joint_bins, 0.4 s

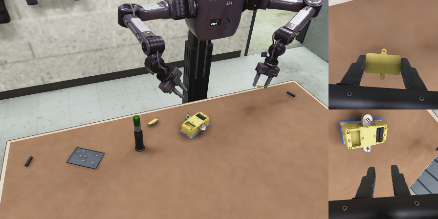R joints 115 75 -120 89 -70 41 77, 479 -350 1005, 6 60 -80, -55 69 48, 26. L joints 90 53 -105 118 -63 -3 138, 406 140 885, 3 -24 -97, 27 94 -22, 57. Torso joints 735. Base. Camera 1381 -727 1736, -72 23 -65, 31 95 -1

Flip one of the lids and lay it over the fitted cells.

74 133 146 154 213 159 217 60 118 142 137 124 179 160 16 118 128 128 128 128
